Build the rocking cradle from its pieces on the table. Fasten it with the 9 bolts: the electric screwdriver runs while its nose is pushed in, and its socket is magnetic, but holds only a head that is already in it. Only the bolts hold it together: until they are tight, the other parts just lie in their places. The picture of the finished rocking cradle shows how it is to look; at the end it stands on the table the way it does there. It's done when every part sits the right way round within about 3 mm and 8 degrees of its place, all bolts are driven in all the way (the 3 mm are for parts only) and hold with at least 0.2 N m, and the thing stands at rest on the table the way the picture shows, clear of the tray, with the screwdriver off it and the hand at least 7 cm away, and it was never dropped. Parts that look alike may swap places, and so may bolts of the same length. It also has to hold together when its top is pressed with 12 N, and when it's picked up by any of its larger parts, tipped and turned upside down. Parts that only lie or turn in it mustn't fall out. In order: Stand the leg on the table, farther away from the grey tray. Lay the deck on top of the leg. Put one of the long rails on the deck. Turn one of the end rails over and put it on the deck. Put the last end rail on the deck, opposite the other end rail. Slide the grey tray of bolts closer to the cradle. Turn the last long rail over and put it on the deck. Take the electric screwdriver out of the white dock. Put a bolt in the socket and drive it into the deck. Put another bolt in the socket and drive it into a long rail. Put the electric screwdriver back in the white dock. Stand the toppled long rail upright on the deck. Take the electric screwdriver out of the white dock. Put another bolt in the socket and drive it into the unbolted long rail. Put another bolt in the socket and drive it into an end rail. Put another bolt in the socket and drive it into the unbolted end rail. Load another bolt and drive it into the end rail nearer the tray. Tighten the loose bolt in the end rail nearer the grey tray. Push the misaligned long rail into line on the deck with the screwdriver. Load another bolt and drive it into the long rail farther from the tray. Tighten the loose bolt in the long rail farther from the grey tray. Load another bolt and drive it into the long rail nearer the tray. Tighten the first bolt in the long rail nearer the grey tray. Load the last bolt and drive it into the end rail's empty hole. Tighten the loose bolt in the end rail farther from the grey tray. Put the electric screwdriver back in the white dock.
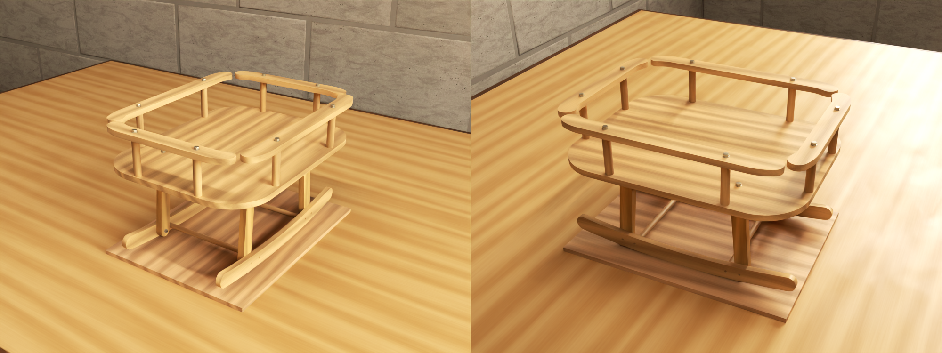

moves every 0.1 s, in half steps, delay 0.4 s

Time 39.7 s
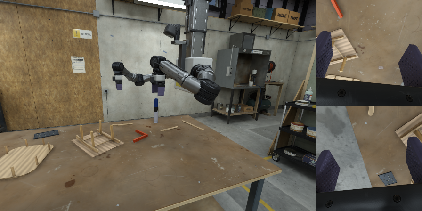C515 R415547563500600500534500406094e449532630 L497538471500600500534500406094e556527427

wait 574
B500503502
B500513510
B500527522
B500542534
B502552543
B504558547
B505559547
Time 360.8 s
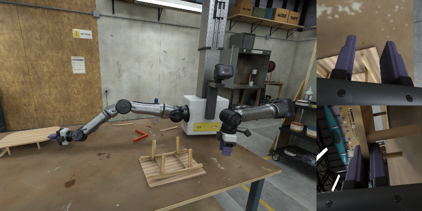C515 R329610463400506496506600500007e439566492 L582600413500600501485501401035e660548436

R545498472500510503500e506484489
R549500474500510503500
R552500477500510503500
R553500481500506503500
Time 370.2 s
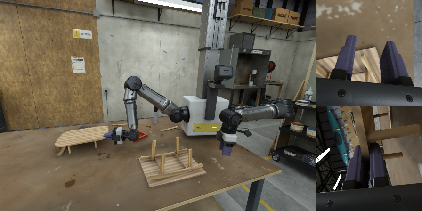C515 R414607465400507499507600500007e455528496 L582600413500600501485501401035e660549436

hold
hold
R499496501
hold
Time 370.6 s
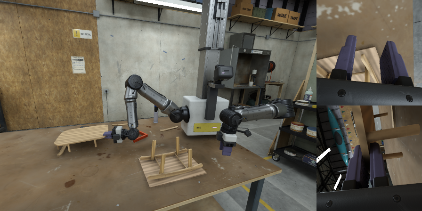C515 R414605465400507499507600500007e456527495 L582600413500600501485501401035e660548436

L499498501
R499498499 L499494499
L499492499
Re492498494 L500490500e500488500
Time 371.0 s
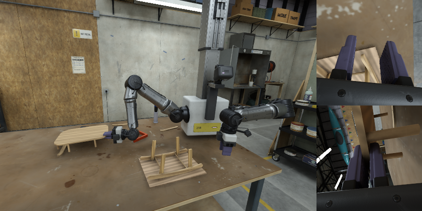C515 R414605465400506499506600499007e456527495 L582600413500600501485501401035e660548436

Re489496491 L499488501e501482499
R500498500e485496489 L500484500e500482497
Re479496489 L499482499
Re479498489 L499482499e500478494
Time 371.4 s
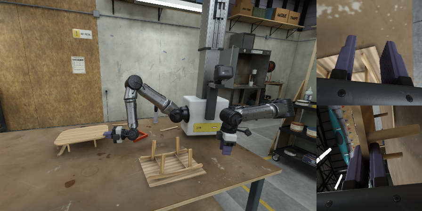C515 R414605465400506499506600499007e456527495 L582599413500600501485501401035e660548436

Re481500491 L500482500
R499498501e481498491 L500476500e500472497
Re481500491 L500476500e500472497
Re481496491 L497470500e500468497
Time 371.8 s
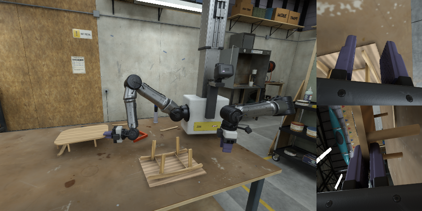C515 R414605464400505499505600499007e454526494 L582595413500600501485500401035e660545437

Re479500489 L499472499e500470494
Re478498491 L499466499e502464496
Re475502490 L500468500e502464493
Re475498490 L500462500e502460493
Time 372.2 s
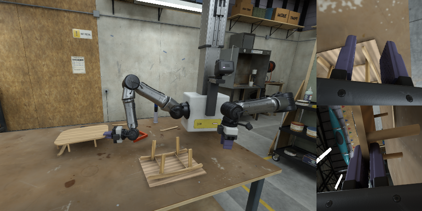C515 R414605465400506499506600499007e451526493 L582591413500600501485500401035e660539437

Re476502492 L500466500e502462493
R499500499e479502495 L500462500e502460496
Re478502493 L499460501e500458494
Re476500495 L497456500e500452492
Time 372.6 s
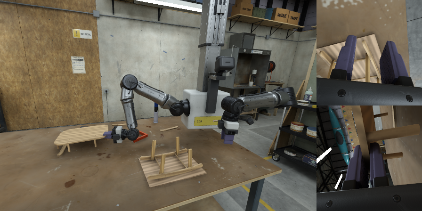C515 R414605465400506499506600500007e448526491 L582584413500600501485501401035e660533437

Re478504496 L499460499e500456492
Re479504498 L500458500e502454493
Re482504501 L500456500e502452493
Re483504502 L500454500e502452493
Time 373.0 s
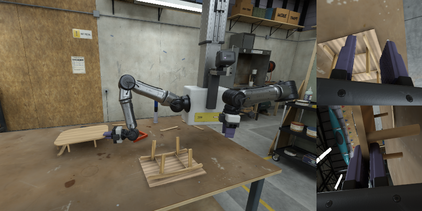C515 R414605464400506499506600499007e445527490 L582576413500600501485501401035e660524437

Re484504504 L499454499e502452493
Re484504504 L499452501e502450490
Re484502506 L500450500e502444487
Re486508508 L499454499e503446486
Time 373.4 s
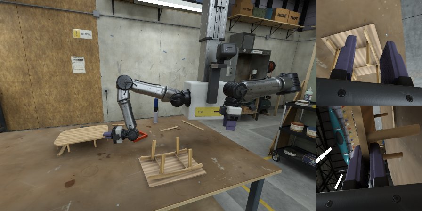C515 R413605464400506499506600499007e441527490 L582566413500600501485501401035e660515437

Re488506508 L500452500e504444483
Re488502508 L499450501e505438479
Re493506510 L499454499e505442479
Re495506513 L499452499e507440475
